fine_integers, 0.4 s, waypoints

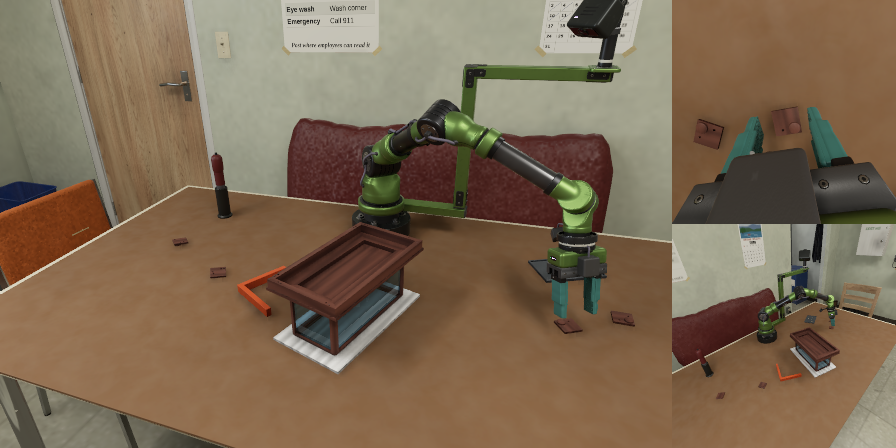R 326 488 54, 22 13 -97, 49 -87 0, 54. Camera 1206 332 625, -84 -33 -43, -35 94 -3
32603,48790,5373,-29479,-7782,-3855,5445

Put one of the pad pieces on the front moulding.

32644,48804,1558,-29464,-7897,-3826,5445
